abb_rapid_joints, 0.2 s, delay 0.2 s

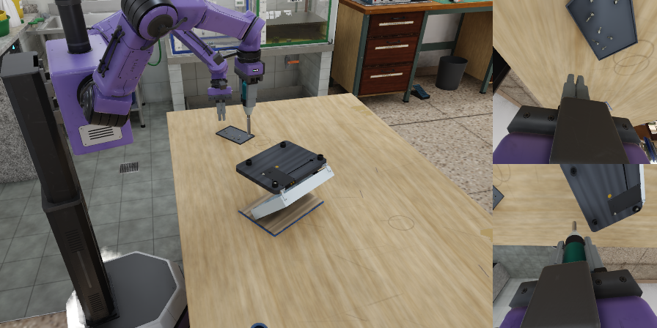R joints 160 27 22 105 -9 -83 52, 469 -231 350, -3 1 -100, -1 -100 -1, 35. L joints 118 22 29 89 -11 -51 97, 525 136 118, -10 -33 -94, 92 -38 4, 6. Torso joints 764. Base. Camera 7 -1210 827, 35 76 -55, 90 -43 -1
T_ROB_R: MoveAbsJ [160.5,27.1,21.7,105.1,-9.1,-83.1,52.4], vmax, fine, tool0;
T_ROB_R: g_MoveTo 35.4;
T_ROB_L: MoveAbsJ [118.3,21.9,28.8,88.9,-10.6,-50.7,97.5], vmax, fine, tool0;
T_ROB_L: g_MoveTo 5.6;
Set_torso [764.5];
Set_base [0.0,0.0,0.0];

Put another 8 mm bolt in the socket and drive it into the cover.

T_ROB_R: MoveAbsJ [158.3,38.1,14.8,96.3,-16.3,-89.0,36.9], vmax, fine, tool0;
T_ROB_R: g_MoveTo 26.0;
T_ROB_L: MoveAbsJ [111.6,7.8,21.1,73.1,-17.2,-52.2,100.1], vmax, fine, tool0;
T_ROB_L: g_MoveTo 7.8;
Set_base [-0.1,0.0,0.0];
